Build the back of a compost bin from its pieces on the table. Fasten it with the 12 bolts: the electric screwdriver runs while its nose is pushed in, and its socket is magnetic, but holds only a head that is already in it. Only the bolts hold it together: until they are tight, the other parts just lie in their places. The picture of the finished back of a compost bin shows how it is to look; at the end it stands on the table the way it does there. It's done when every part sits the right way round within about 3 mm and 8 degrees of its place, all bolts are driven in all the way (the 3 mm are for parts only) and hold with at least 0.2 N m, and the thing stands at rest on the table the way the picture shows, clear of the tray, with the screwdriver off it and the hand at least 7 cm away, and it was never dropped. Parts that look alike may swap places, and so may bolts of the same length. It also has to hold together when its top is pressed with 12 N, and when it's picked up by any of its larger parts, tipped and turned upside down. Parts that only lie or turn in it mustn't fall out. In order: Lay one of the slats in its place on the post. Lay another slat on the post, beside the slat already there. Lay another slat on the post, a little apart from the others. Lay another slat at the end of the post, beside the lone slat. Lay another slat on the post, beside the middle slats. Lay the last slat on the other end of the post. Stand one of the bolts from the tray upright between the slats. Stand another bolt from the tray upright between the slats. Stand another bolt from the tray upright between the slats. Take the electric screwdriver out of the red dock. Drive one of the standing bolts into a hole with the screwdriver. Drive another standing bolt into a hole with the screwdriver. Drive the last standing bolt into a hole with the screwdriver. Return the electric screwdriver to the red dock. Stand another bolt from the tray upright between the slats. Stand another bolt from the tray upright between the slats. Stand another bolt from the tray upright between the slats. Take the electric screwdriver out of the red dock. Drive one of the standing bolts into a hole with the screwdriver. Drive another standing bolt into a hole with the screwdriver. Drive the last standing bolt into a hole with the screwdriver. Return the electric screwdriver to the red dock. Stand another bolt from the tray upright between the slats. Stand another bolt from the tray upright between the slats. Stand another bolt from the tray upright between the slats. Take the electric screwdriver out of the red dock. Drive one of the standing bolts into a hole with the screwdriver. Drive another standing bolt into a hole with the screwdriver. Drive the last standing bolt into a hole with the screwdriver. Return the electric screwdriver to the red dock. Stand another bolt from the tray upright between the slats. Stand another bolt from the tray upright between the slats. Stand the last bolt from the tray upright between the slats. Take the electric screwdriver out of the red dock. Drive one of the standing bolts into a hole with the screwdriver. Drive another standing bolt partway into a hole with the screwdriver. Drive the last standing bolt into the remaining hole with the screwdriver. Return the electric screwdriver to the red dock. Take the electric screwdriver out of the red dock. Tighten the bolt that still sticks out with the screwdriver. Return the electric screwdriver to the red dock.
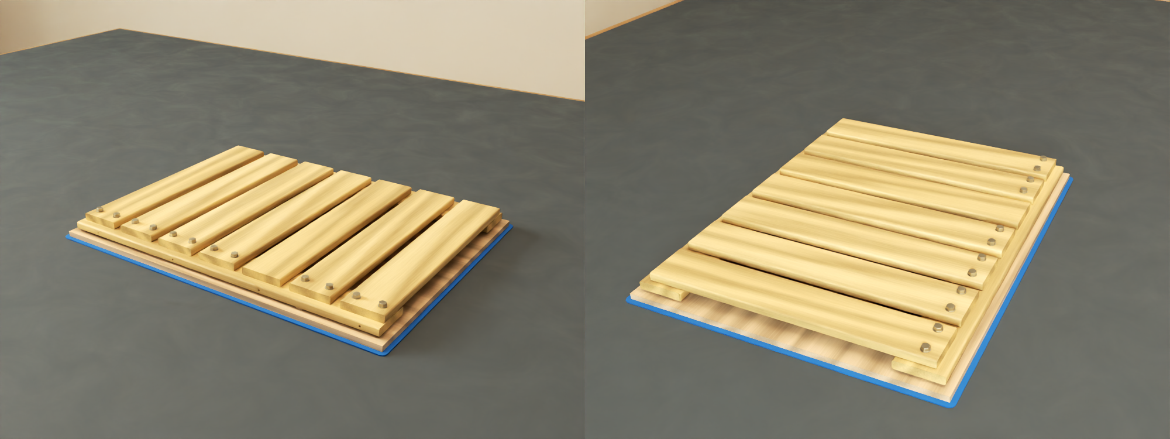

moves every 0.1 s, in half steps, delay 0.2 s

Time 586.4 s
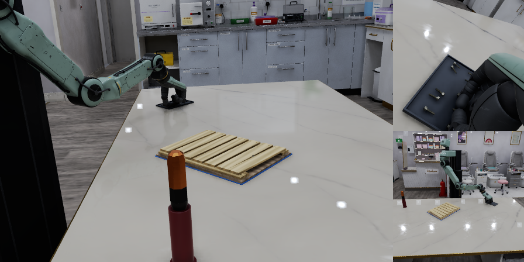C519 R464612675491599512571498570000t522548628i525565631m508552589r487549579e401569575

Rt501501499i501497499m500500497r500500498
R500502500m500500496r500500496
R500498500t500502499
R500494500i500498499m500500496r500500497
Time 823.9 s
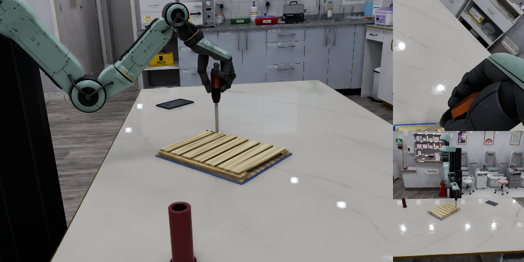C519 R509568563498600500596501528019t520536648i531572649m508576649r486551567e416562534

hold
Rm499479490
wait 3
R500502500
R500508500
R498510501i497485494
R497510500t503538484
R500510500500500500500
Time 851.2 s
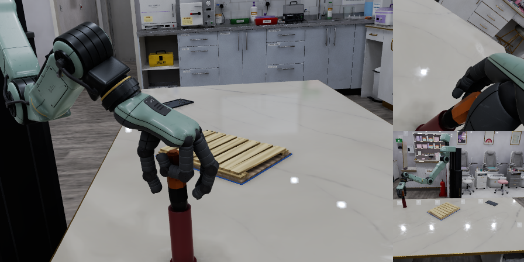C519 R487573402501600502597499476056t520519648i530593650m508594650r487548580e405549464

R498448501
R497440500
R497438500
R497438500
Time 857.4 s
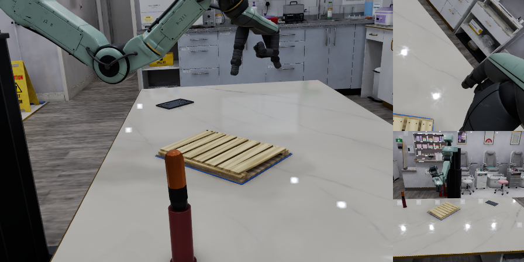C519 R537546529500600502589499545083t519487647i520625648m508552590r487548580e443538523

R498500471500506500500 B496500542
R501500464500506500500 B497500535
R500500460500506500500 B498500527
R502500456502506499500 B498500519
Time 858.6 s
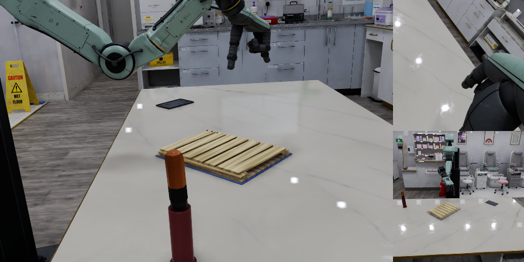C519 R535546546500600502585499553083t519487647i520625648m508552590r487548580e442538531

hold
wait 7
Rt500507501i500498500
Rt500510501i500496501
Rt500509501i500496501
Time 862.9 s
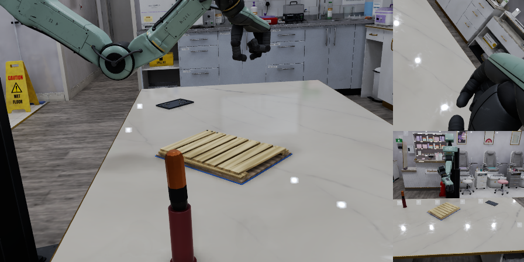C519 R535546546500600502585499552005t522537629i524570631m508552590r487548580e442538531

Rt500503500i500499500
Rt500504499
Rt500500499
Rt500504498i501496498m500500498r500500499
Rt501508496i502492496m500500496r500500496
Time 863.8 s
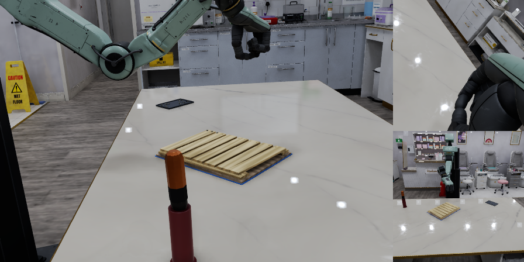C519 R535546546500600502585499552000t523548626i526562627m508552586r487548576e442538531

Ri499505503
Rm500501501
hold
Rm500500501
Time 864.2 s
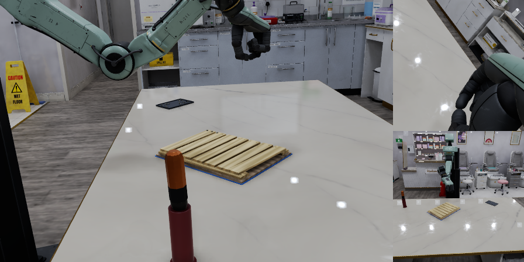C519 R535546546500600502585499552000t522544629i525568631m508553589r487548580e442538531

hold
R496504508
R491512524
R482522546
R475530567501498502500
R469534581
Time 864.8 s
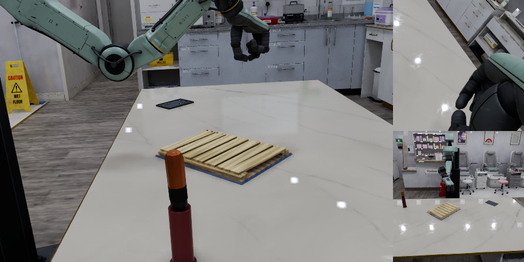C519 R533547549500600503585499552000t522544629i525568631m508552590r487548580e440541534

R466536584503498500500
R463538583504498502500
R463540583
R464538585503498500500
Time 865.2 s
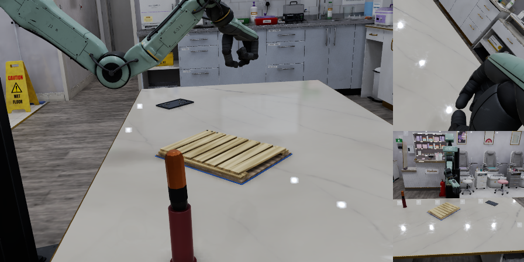C519 R526555567499600504585498553000t522544629i525568631m508552590r487548580e433549543

R465538587503496500500
R468536587
R465538587502498503500
R465538587
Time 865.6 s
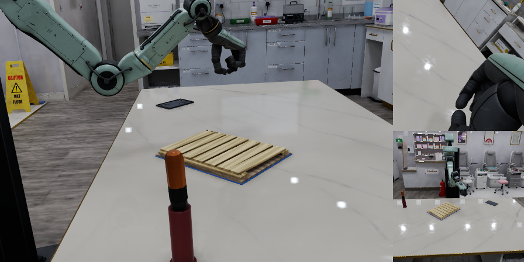C519 R518564586499600506584498555000t522544629i525568631m508552590r487548580e425555551

R464540585503498500500
R465538587503498500500
R465538587503498500500
R464536588503498500500
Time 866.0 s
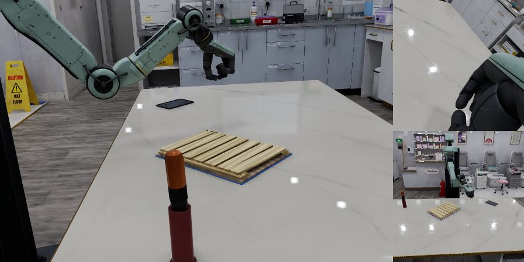C519 R511572606497600507583499556000t522544629i525568631m508552590r487548580e419559559

R463538586503498500500
R463538583503498500500
R465538582503498500500
R466536584504498502500
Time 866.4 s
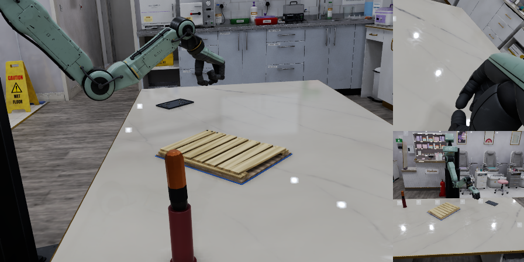C519 R503581626496600508582498557000t522544629i525568631m508552590r487548580e413561565

R467536583
R466536584503498500500
R464536585503498500500
R464536585503498500500
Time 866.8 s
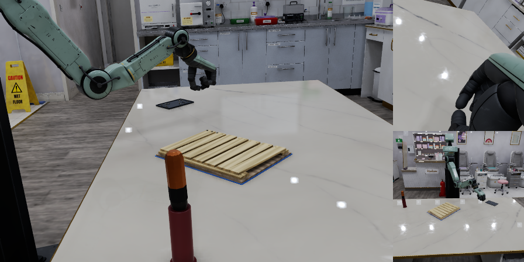C519 R495589644494599510581499558000t522544629i525568631m508552590r487548580e409561572

R464536585504498499500
R464536585504498499500
R464536585503498500500
R466534581503498500500
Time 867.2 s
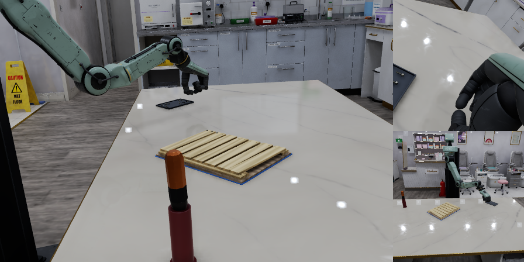C519 R487598664494599511580498559000t522544629i525568631m508552590r487548580e406558580

R472532572
R480528556503500500500
R487524532
R494516512
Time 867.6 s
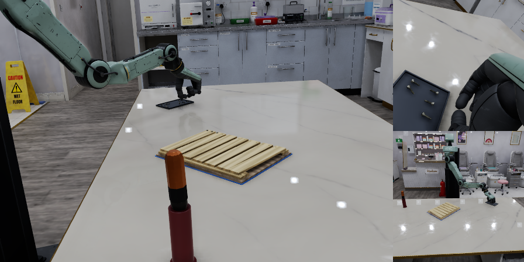C519 R480605681493599512580499561000t522544629i525568631m508552590r487548580e406554589

hold
R500500500
hold
hold
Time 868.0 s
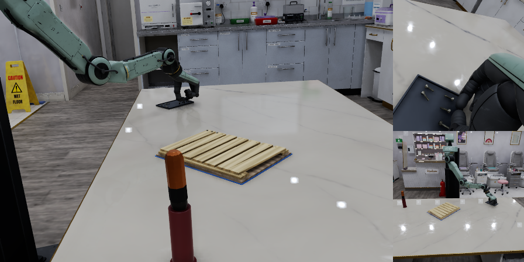C519 R479608684493599513580498560000t522544629i525568631m508552590r487548580e406554590

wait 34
R500500500500498500500
R496504505502492499500
R493506510502488499500
R491510512501486502500
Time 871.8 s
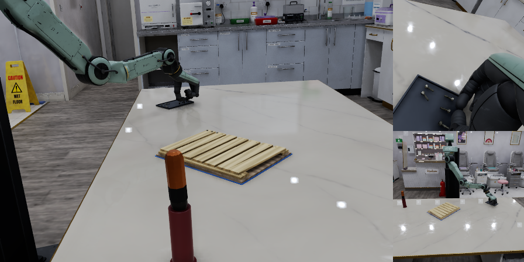C519 R479609684493599513579498561000t522544629i525568631m508552590r487548580e406554589

R491510512501486502500
R493508508500492500500
R496504505500496500500
hold
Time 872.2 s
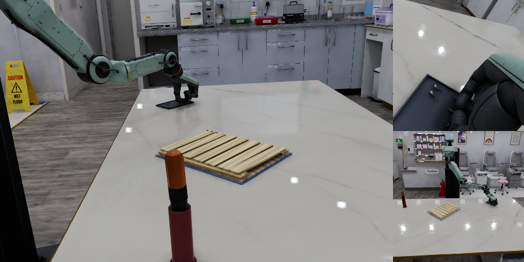C519 R477611686491599513572498569000t522544629i525568631m508552590r487548580e407552590

hold
hold
R500500500
hold
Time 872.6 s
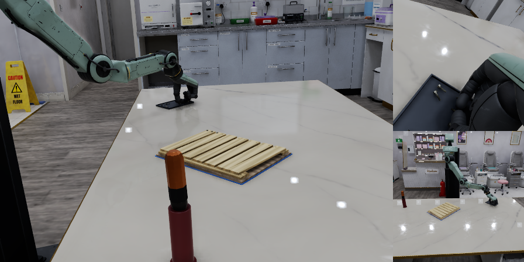C519 R477611687491599512572498570000t522544629i525568631m508552590r487548580e407552591

R498500501
hold
R500500500
hold
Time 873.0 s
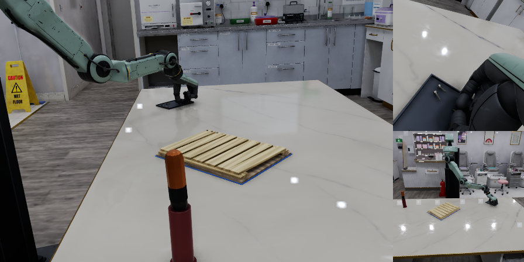C519 R476611687491599513572498570000t522544629i525568631m508552590r487548580e407552591

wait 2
R500500500
hold
R500502500
R500504500
R500504500
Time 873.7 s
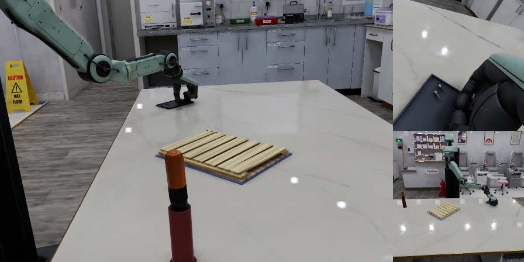C519 R477611687491599513572498570000t522544629i525568631m508552590r487548580e407552591

hold
hold
hold
hold
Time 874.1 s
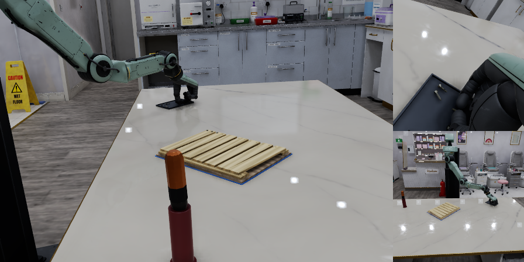C519 R477612687491599513572498570000t522544629i525568631m508552590r487548580e407552591

Rt501500500
Ri500501500
hold
hold
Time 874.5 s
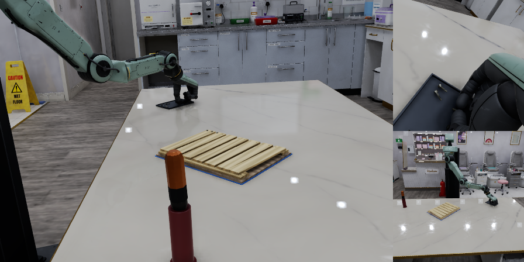C519 R477612687491599513572498570000t522545628i525568631m508552590r487548580e407552591

Re499510498
R500504500
hold
Rt500500501
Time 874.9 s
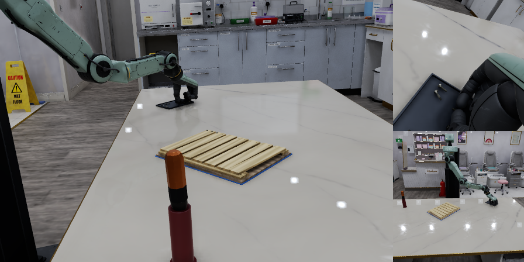C519 R477612687491599513572498570000t523545628i525568631m508552590r487548580e407553591

hold
Rt499500501
Ri499500500
Rt499499501
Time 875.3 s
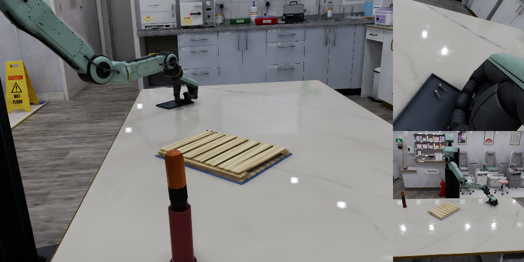C519 R477612687491599513572498570000t523545628i525568630m508552590r487548580e407553591

Rt500500501i500499500
Rt500503500i501496500
Rt500504500i501495500
Rt500504500
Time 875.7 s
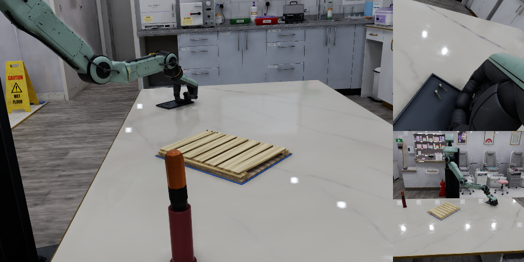C519 R477612687491599513572498570000t522546628i524568630m508552590r487548580e407553591

R500502500t500499500i500499500
Rt500501499i500498499m500500498r500500498
Rm500499496r500500496
Rt500502499
